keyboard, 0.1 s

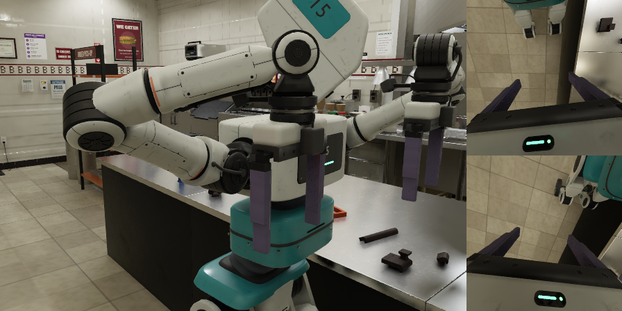R 85 231 567, 0 100 0, 66 0 75, 128. L 370 216 749, 0 100 0, 66 0 75, 128. Base. Camera 588, 0 20 98, 100 0 0

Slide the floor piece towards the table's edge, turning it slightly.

R> d5 L> d3 w3 q1 B 0 0 1.5
